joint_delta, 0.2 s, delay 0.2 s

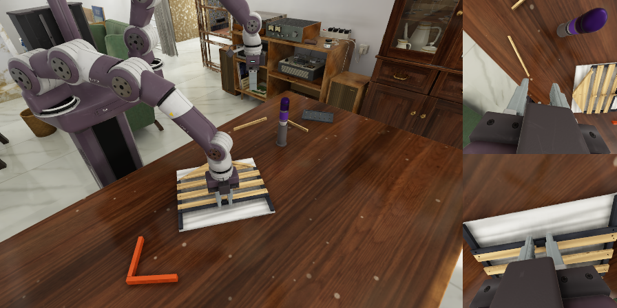R joints -15 77 13 46 0 44 61, 571 -51 802, -1 0 -100, -72 -69 0, 25. L joints 26 22 33 81 0 44 1, 444 377 1011, 1 0 -100, 47 -88 1, 44. Torso joints 774. Base. Camera 903 -468 1423, -45 64 -63, 84 54 -5

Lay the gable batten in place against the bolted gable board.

R547361542610499486499500 L523539516486500461193500 B500500500
